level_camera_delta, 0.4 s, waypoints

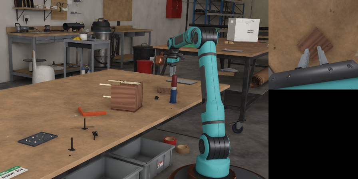R 291 425 2522, 0 100 0, -53 0 -85, 26. Base. Camera 555, 1 21 98, 100 -3 0

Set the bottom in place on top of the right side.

R485537512500554500500
